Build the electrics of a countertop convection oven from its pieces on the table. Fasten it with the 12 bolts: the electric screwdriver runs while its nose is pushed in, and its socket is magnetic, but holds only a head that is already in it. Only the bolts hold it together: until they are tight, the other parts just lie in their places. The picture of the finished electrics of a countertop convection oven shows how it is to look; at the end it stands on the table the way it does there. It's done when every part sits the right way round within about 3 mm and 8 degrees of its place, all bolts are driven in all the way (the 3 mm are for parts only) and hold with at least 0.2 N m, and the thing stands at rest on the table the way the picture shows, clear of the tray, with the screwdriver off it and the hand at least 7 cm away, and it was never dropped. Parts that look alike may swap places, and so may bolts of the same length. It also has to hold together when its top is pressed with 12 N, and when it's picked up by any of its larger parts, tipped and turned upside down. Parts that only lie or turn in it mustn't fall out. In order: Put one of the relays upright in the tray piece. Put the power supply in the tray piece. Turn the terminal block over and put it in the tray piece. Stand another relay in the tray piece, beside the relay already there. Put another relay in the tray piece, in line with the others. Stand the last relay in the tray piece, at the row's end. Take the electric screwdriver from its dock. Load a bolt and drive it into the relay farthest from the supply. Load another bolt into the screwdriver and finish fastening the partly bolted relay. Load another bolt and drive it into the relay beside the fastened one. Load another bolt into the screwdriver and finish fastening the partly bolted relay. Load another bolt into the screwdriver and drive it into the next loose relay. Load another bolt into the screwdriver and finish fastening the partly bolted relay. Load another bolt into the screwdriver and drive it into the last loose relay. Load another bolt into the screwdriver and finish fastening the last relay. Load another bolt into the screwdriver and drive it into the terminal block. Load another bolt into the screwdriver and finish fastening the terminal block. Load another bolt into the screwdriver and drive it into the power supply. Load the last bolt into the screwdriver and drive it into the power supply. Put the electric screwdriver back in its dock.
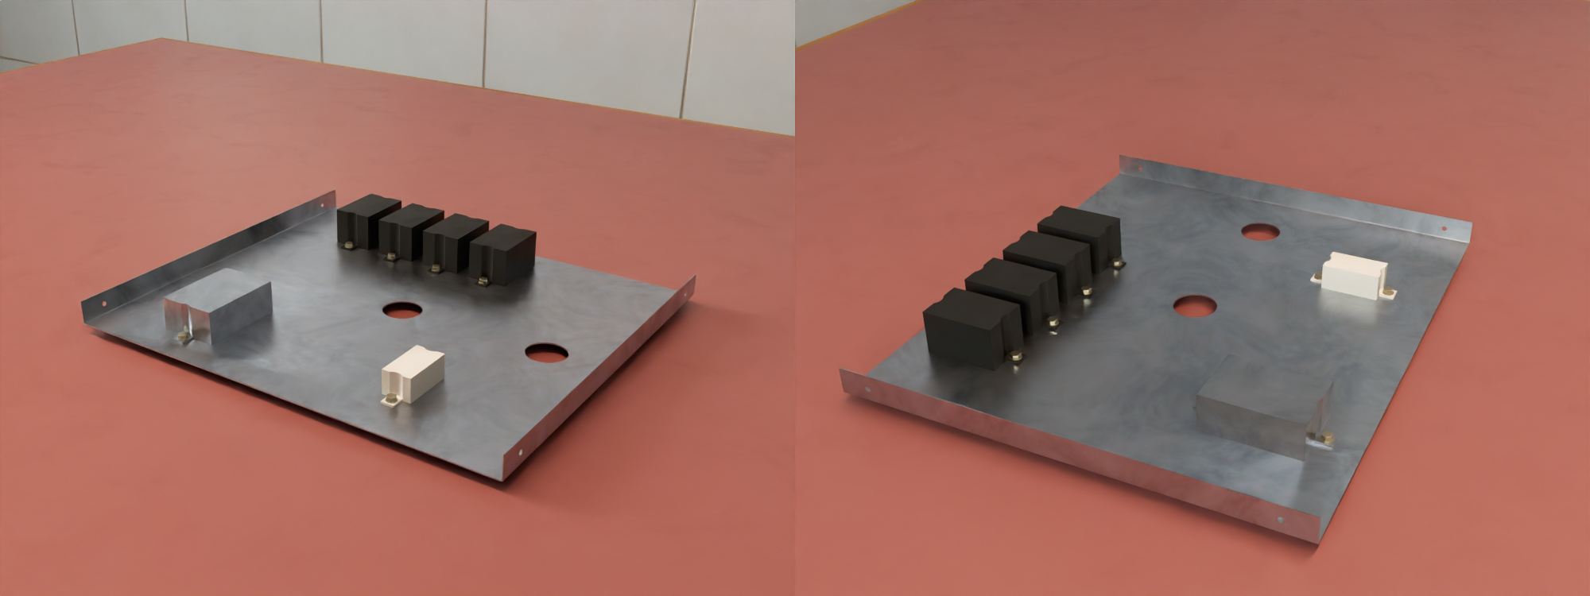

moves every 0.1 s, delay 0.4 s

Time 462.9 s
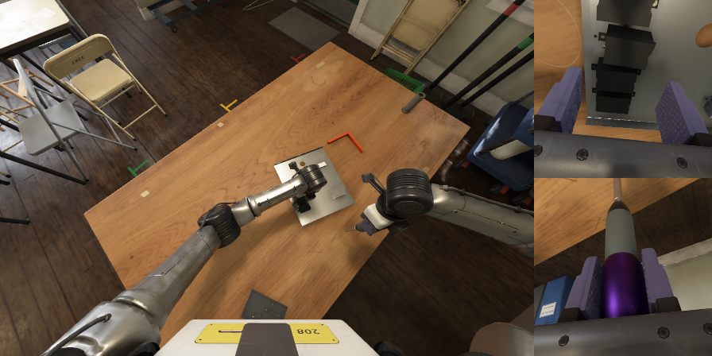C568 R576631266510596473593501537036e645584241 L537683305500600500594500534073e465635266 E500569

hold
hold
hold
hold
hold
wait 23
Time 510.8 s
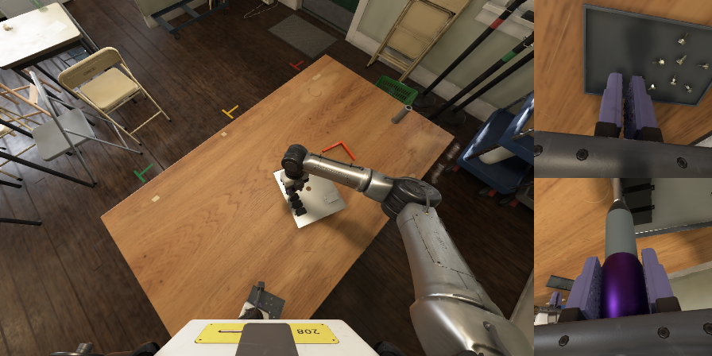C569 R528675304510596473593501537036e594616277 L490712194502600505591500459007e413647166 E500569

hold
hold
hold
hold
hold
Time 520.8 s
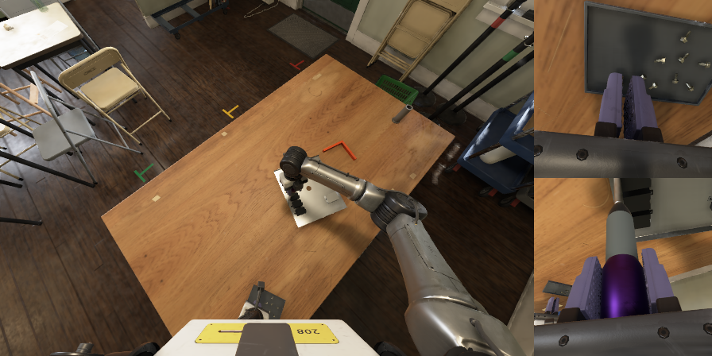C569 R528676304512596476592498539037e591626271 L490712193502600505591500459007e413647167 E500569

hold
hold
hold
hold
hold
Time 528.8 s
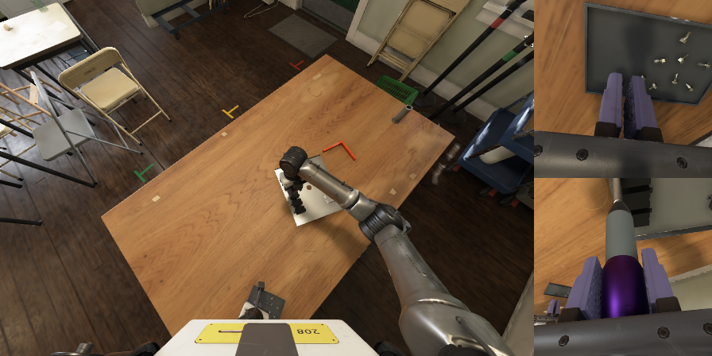C569 R528676304512596477593497537036e586635263 L490712193502600505591500459007e413647167 E500569

hold
hold
hold
hold
hold
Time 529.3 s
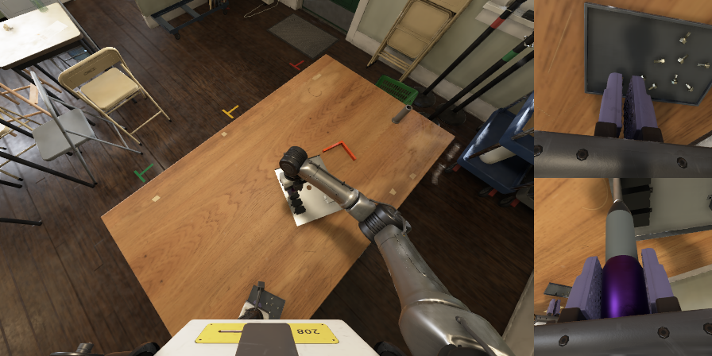C569 R528676304512596477593497537036e586635263 L490712194502600505591500459007e413647167 E500569

hold
hold
hold
hold
hold
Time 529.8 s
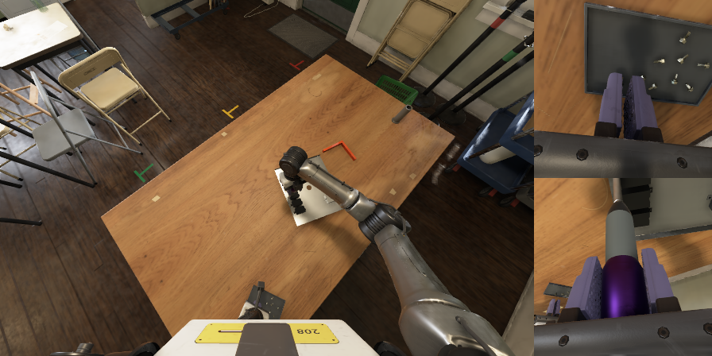C569 R528676304512596477593497537036e586635263 L490712193502600505591500459007e413647167 E500569

hold
hold
hold
hold
hold
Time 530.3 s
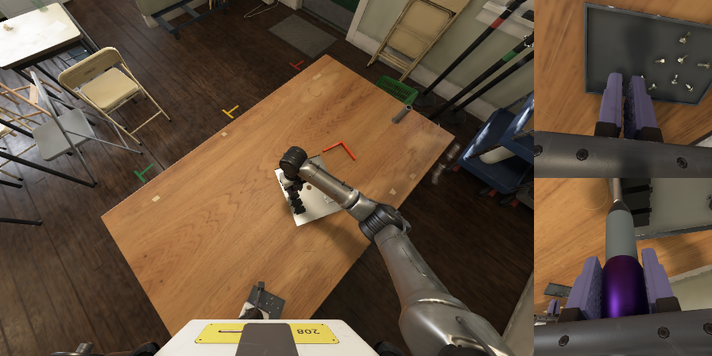C569 R528676304512596477593497537036e586635263 L490712193502600505591500459007e413647167 E500569

hold
hold
hold
hold
hold
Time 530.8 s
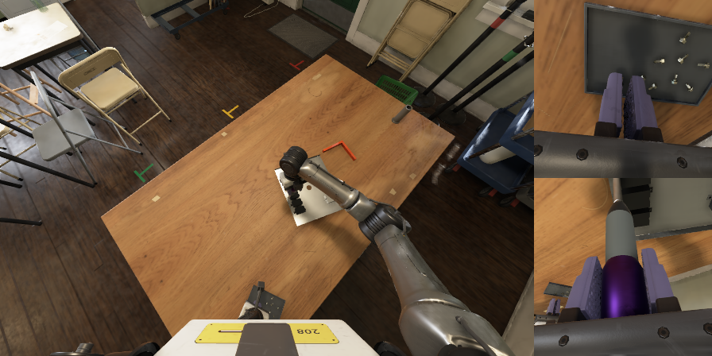C569 R528676304512596477593497537036e586635263 L490712193502600505591500459007e413647167 E500569

hold
hold
hold
hold
hold
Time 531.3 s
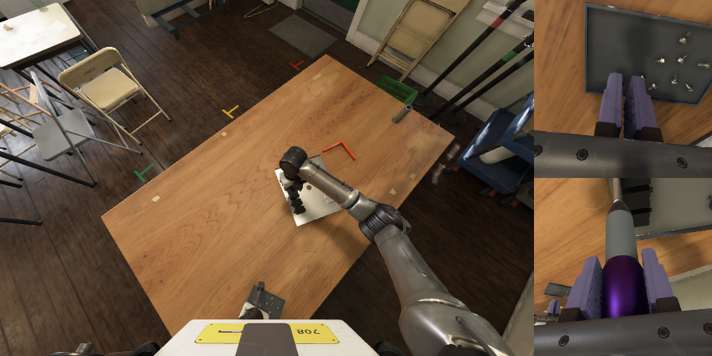C569 R528676304513596477593497537036e586635263 L490712193502600505591500459007e413647167 E500569

hold
hold
hold
hold
hold
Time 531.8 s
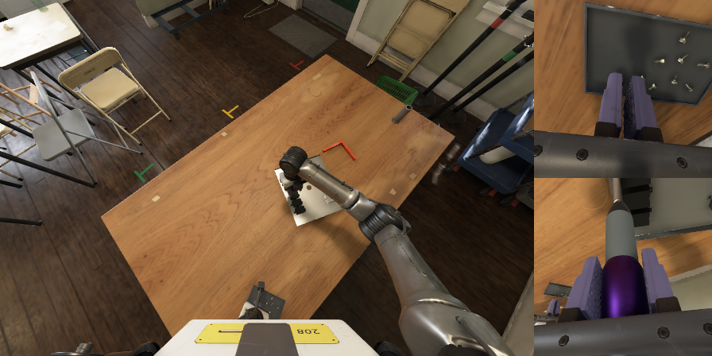C569 R528676304512596477593497537036e586635263 L490712193502600505591500459007e413647167 E500569

hold
hold
hold
hold
hold
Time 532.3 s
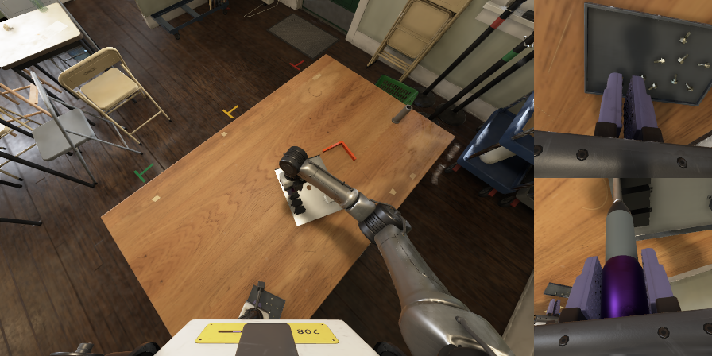C569 R528676304512596477593497537036e586635263 L490712193502600505591500459007e413647167 E500569

hold
hold
hold
hold
hold
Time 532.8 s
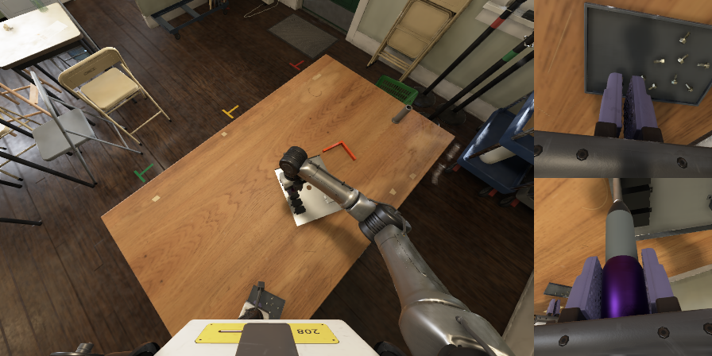C569 R528676304512596477593497537036e586635263 L490712193502600505591500459007e413647167 E500569

hold
hold
hold
hold
hold
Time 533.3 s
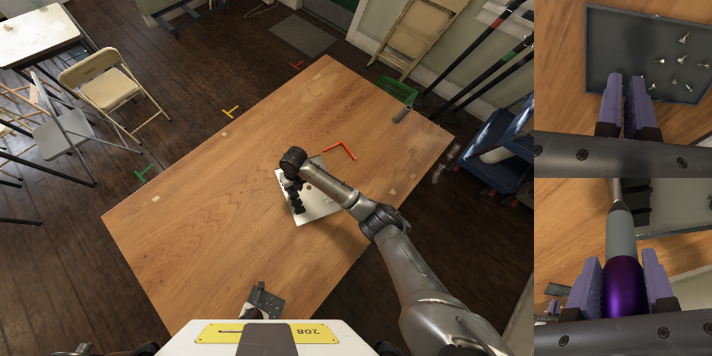C569 R528676304512596477593497537036e586635263 L490712193502600505591500459007e413647166 E500569

hold
hold
hold
hold
hold
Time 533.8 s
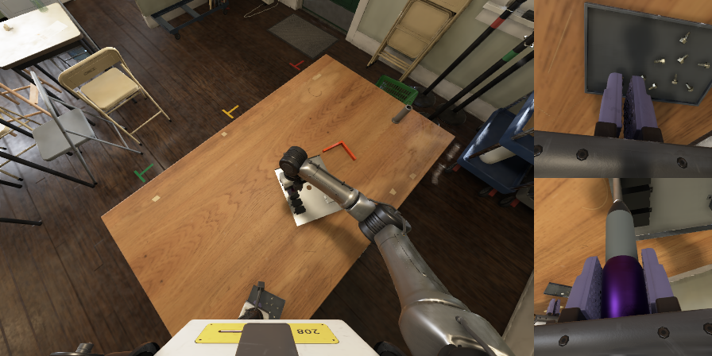C569 R528676304512596477593497537036e586635263 L490712193502600505591500459007e413647167 E500569

hold
hold
hold
hold
hold
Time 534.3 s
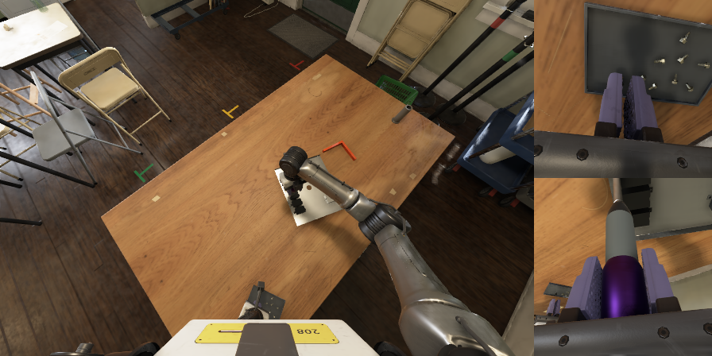C569 R528676304512596477593497537036e586635263 L490712194502600505591500459007e413647167 E500569

hold
hold
hold
hold
hold
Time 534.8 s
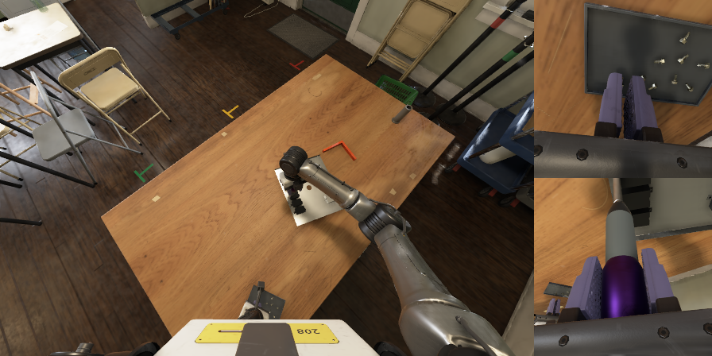C569 R528676304512596477593497537036e586635263 L490712193502600505591500459007e413647166 E500569

hold
hold
hold
hold
R503507498
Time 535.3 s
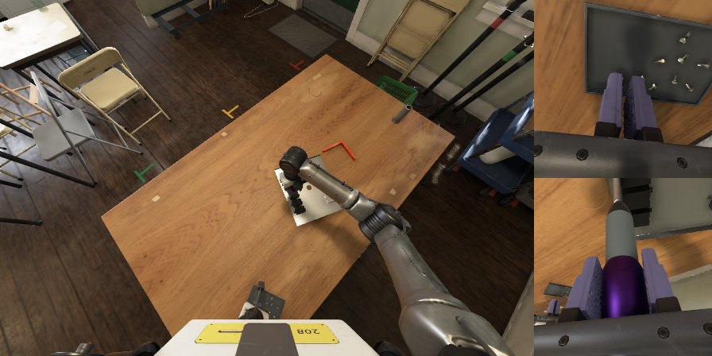C569 R528676304513596477593497537036e586635263 L490712193502600505591500459007e413647167 E500569

R503506498
hold
hold
hold
hold
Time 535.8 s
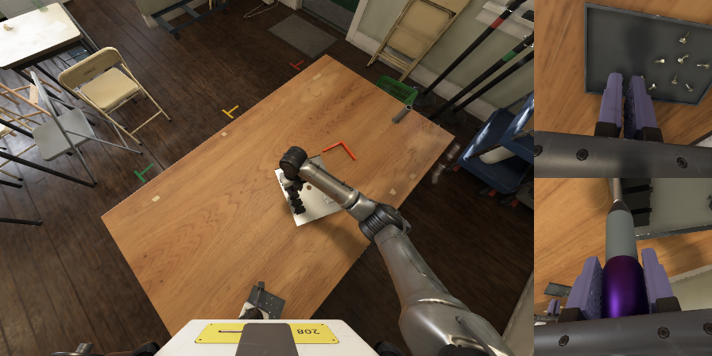C569 R528676304512596477593497537036e586635263 L490712193502600505591500459007e413647167 E500569

hold
hold
hold
hold
hold
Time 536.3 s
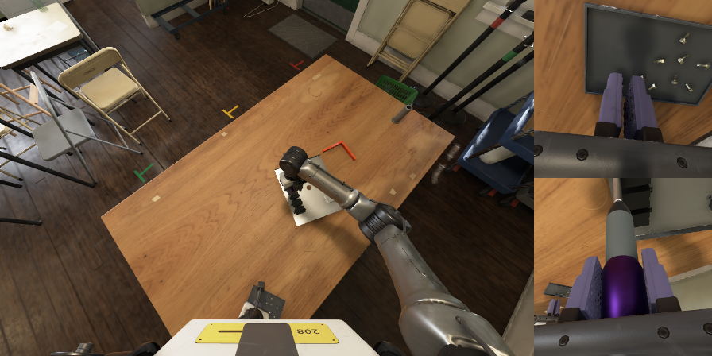C569 R528676304513596477593497537036e586635263 L490712193502600505591500459007e413647166 E500569

hold
hold
hold
hold
hold
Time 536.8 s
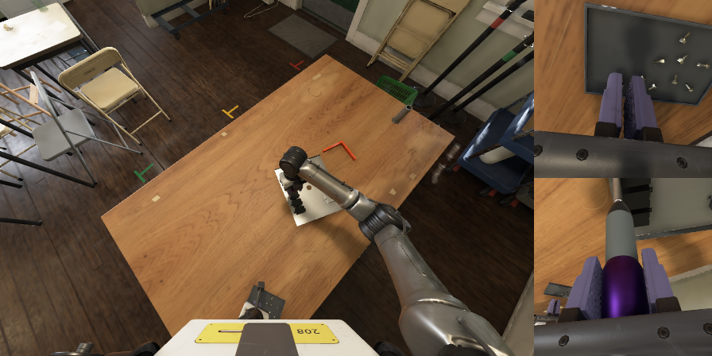C569 R528676304513596477593497537036e586635263 L490712193502600505591500459007e413647166 E500569

hold
hold
hold
hold
hold
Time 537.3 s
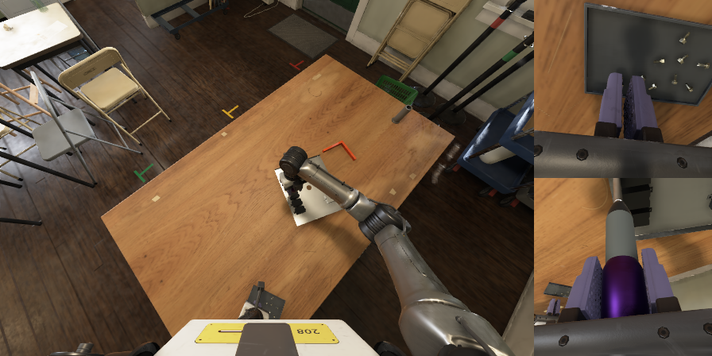C569 R528676304512596477593497537036e586635263 L490712193502600505591500459007e413647166 E500569

hold
hold
hold
hold
hold
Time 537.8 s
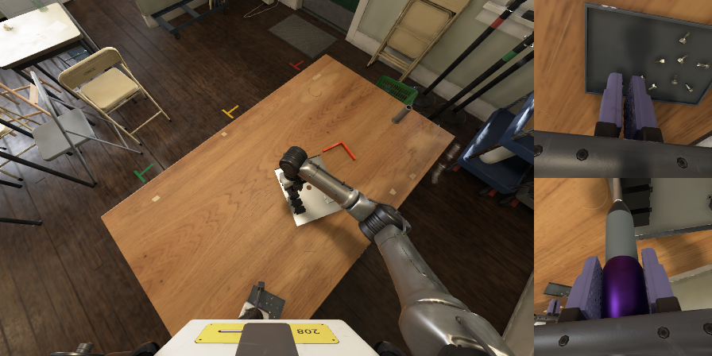C569 R528676304513596477593497537036e586635263 L490712193502600505591500459007e413647166 E500569

hold
hold
hold
hold
hold
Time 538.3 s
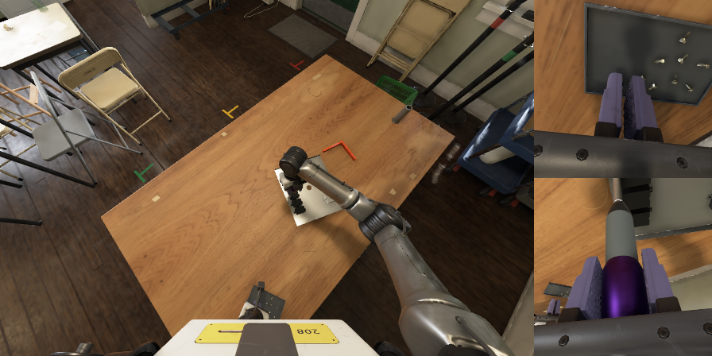C569 R528676304513596477593497537036e586635263 L490712193502600505591500459007e413647167 E500569

R503506499
hold
hold
hold
hold
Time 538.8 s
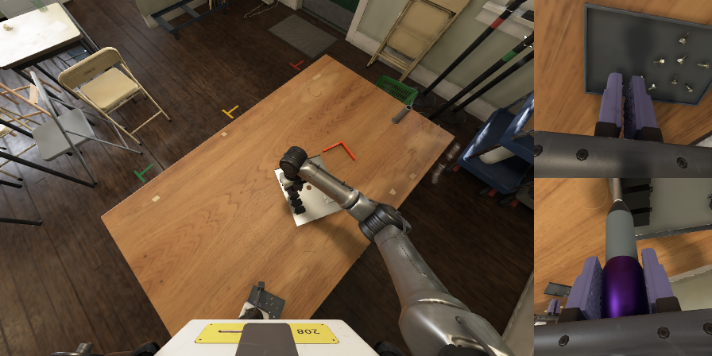C569 R528676304513596477593497537036e586635263 L490712193502600505591500459007e413647166 E500569

hold
hold
hold
hold
hold
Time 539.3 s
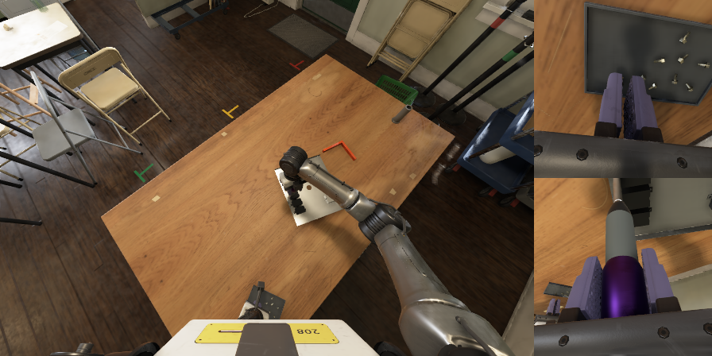C569 R528676304512596476593497537036e586635264 L490712193502600505591500459007e413647167 E500569

R503505499
Re504498501
R503504499
R503502499e507494503
R503500499
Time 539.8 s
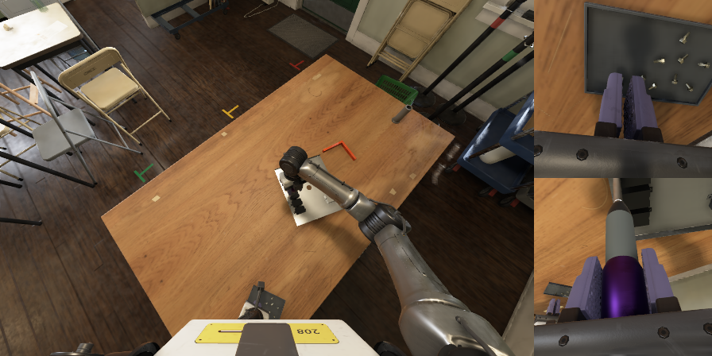C569 R528676304513596476593497537036e586635263 L490712193502600505591500459007e413647167 E500569

R503498500e507493505
R503498500e507493505
R503497499e506492505
R503496499
R502494499e505492505
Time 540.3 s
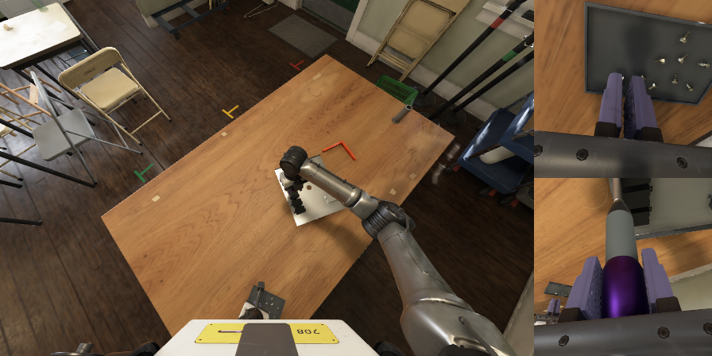C569 R528675304512596477593497537036e588632266 L490712193502600505591500459007e413648167 E500569

R501491499e505490508
R500487499
R500485499e505488508
R499484499e507483511
R499485500e507483511
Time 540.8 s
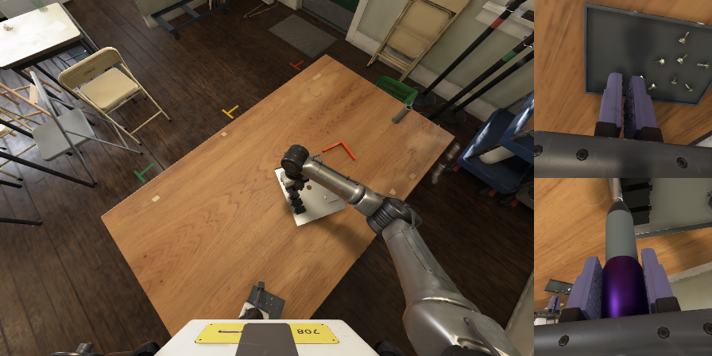C569 R529673304511596476593499537036e591628269 L490712193502600505591500459007e413648166 E500569

R499488501e505487509
R499490501
hold
hold
hold
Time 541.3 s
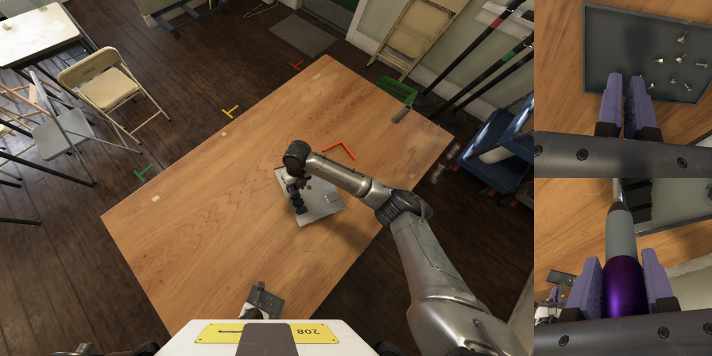C569 R529667304510596474593501537036e594622273 L490712193502600505591500459007e413648167 E500569

hold
hold
hold
hold
hold
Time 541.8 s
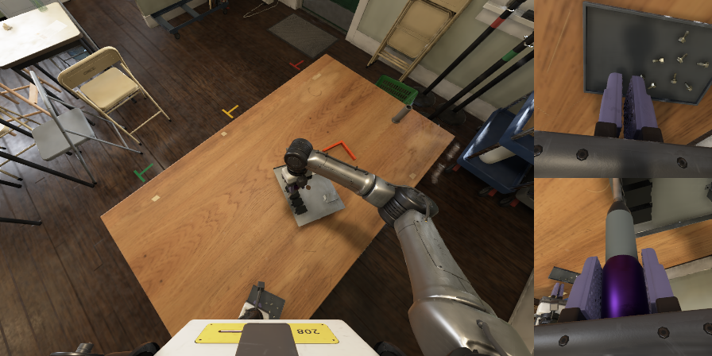C569 R529666303508596473593503537036e595621273 L490711193502600505591500459007e413647167 E500569

hold
hold
hold
hold
hold
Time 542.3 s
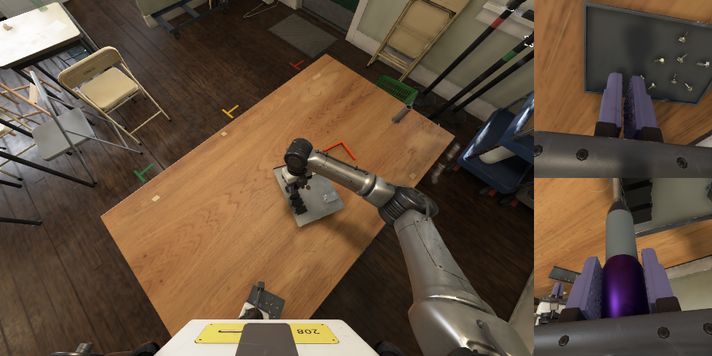C569 R529666303508596473593503537036e595621273 L490711193502600505591500459007e413647167 E500569

hold
hold
hold
hold
hold
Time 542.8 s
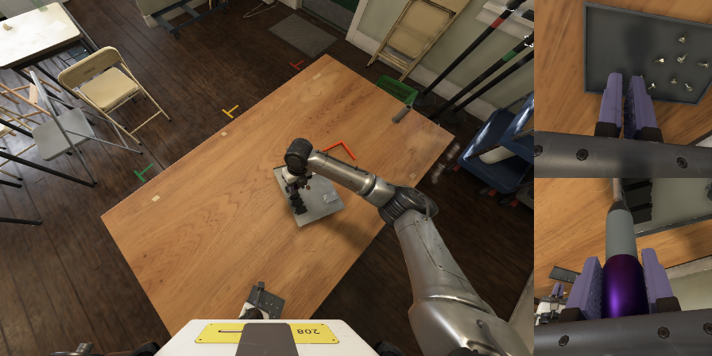C569 R529666303508596473593503537036e595621273 L490711193502600505591500459007e413647167 E500569

hold
hold
hold
hold
hold
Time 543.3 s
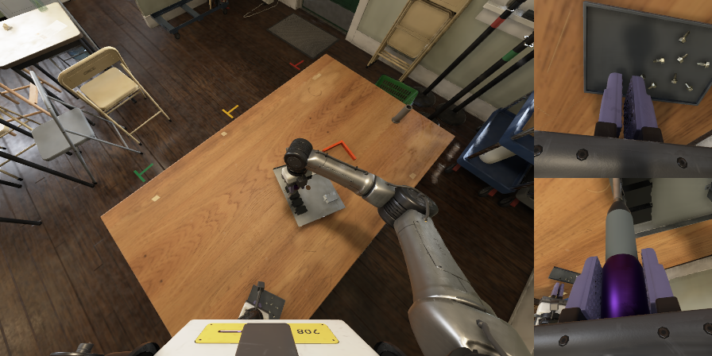C569 R529666303508596473593503537036e595621273 L490711193502600505591500459007e413647167 E500569

hold
hold
hold
hold
hold
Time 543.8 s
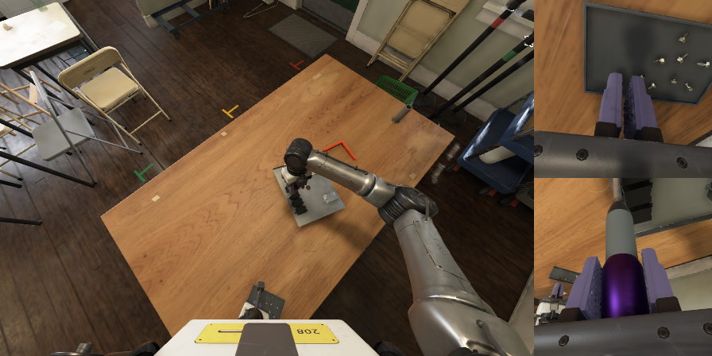C569 R529666303508596473593503537036e595621273 L490711193502600505591500459007e413647167 E500569

hold
hold
hold
hold
hold
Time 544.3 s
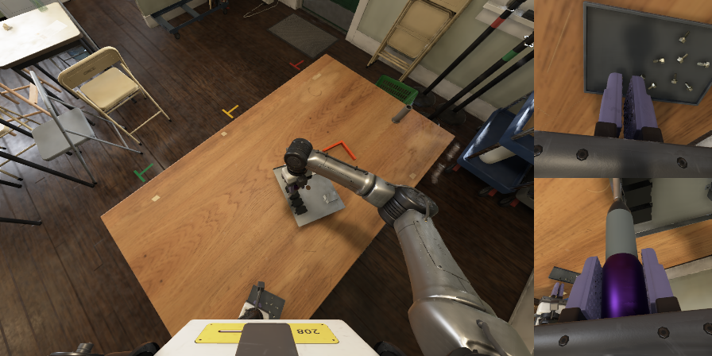C569 R529666303508596473593503537036e595621273 L490711193502600505591500459007e413647167 E500569

hold
hold
hold
hold
hold
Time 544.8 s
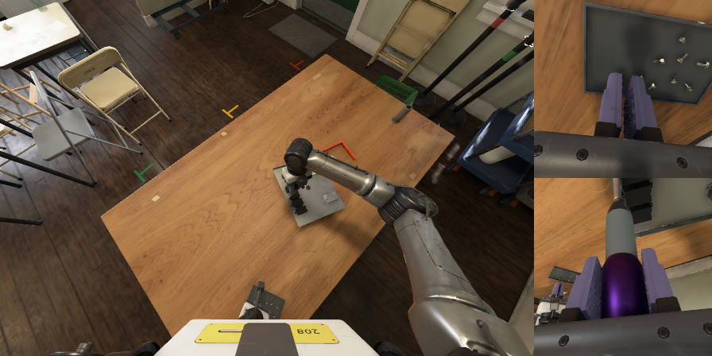C569 R529666303508596473593502537036e595621273 L490711193502600505591500459007e413647167 E500569

hold
hold
hold
hold
hold
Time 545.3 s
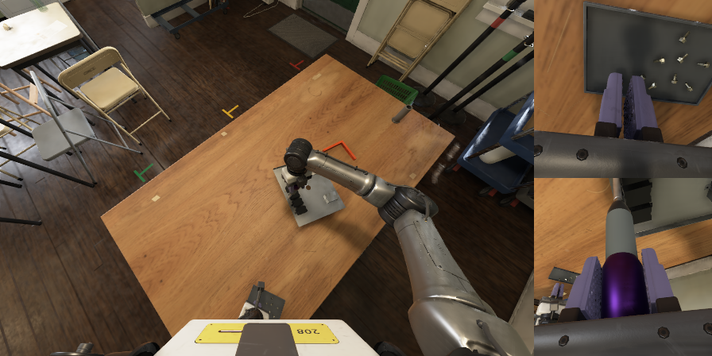C569 R529666304508596473593503537036e595621273 L490711193502600505591500459007e413647167 E500569

hold
hold
hold
hold
hold
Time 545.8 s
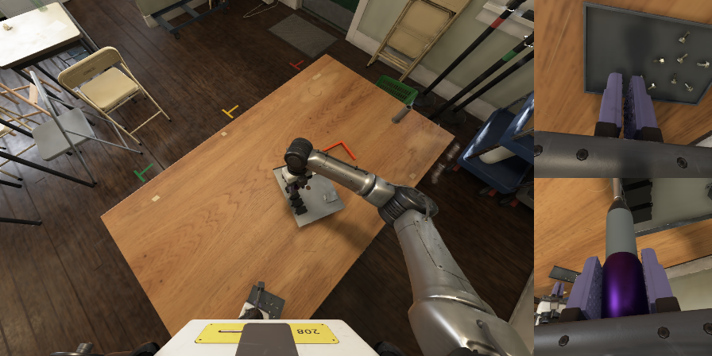C569 R529666304508596473593502537036e595621273 L490711193502600505591500459007e413647167 E500569

hold
hold
hold
hold
hold
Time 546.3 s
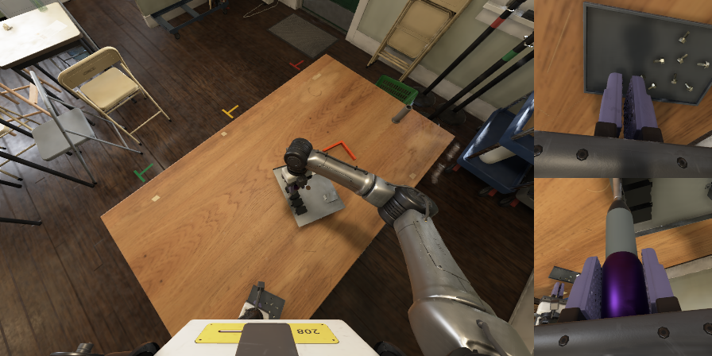C569 R529666303509596473593502537036e594621273 L490711193502600505591500459007e413647167 E500569

hold
hold
hold
R501498502e500494505
hold
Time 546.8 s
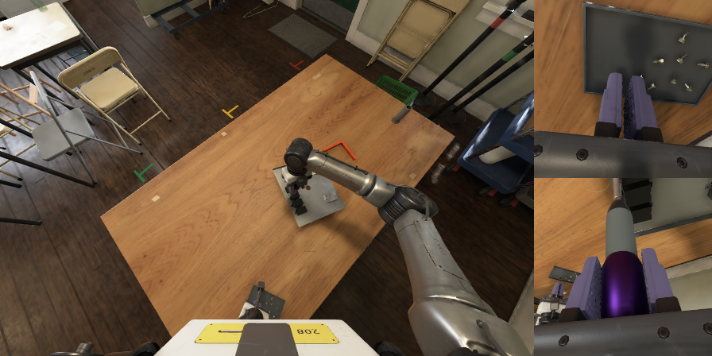C569 R529666303508596473593503537036e594621273 L490711193502600505591500459007e413647166 E500569

R501499502e500491506
R500501501
R501502502
R502503502e499498503
R501503502
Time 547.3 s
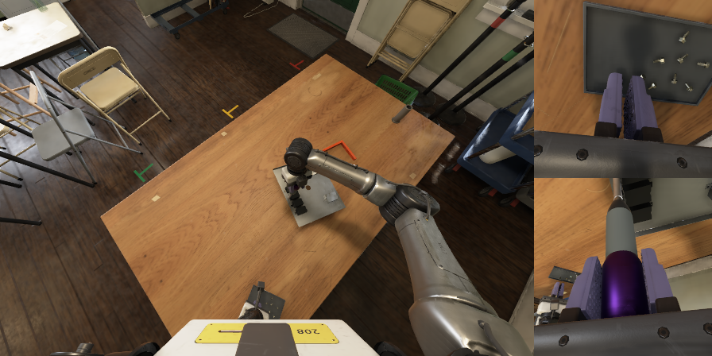C569 R529666304509596473593502537036e595619274 L490711193502600505591500459007e413647167 E500569

R502503502
R502504501
R503505501
R503506500
R504506500
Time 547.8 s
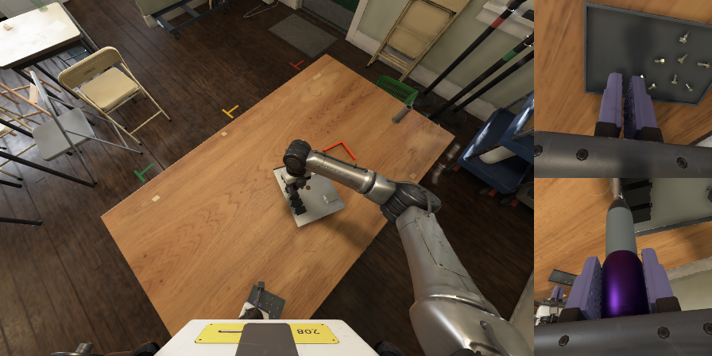C569 R528668304509596474593501537036e595618275 L490711193502600505591500459007e413647167 E500569

R505506500
R505506500
R506506500
R506505500
R506505501
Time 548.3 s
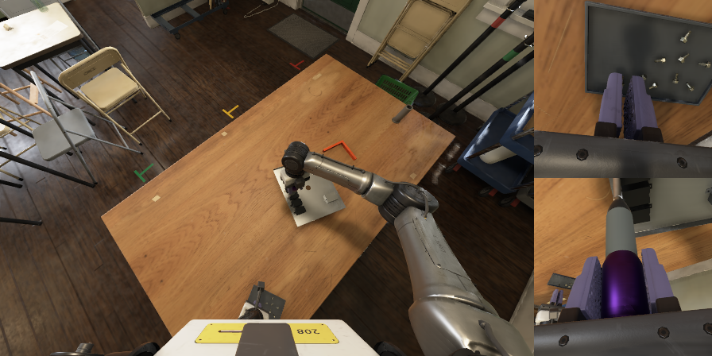C569 R528671304510596475593500537036e594619275 L489712193502600505591500459007e413647167 E500569

R506505500
R506505501
R507505501
R507505501
R506505501
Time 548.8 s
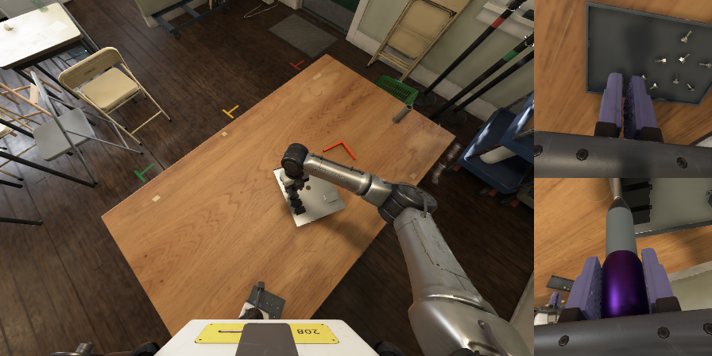C569 R528672304511596476592499539036e594620275 L489712193502600505591500459007e413647167 E500569

R506506501
R506506501
R507506501
R507506501
R507506501
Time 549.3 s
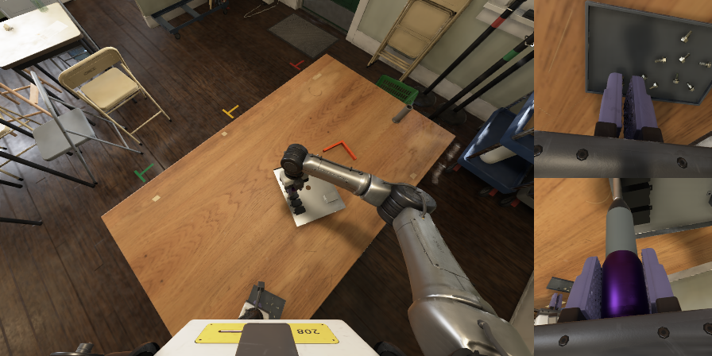C569 R527673304511596476593499537036e593620274 L489711193502600505591500459007e413647167 E500569

R508506500
hold
hold
hold
hold
